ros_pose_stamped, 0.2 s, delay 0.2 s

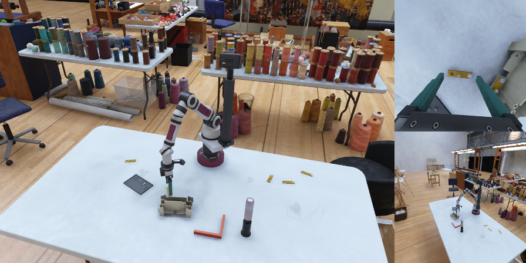R 347 140 37, 0 -1 -100, 23 97 -1, 80. Camera 774 1251 1174, -40 -73 -55, -88 48 0
pose: {position: {x: 0.3468, y: 0.1400, z: 0.0365}, orientation: {x: -0.117, y: -0.993, z: 0.003, w: 0.001}}
gripper: {position: 0.0800}

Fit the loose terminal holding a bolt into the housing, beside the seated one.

pose: {position: {x: 0.3475, y: 0.1397, z: 0.0316}, orientation: {x: -0.119, y: -0.993, z: 0.003, w: 0.001}}
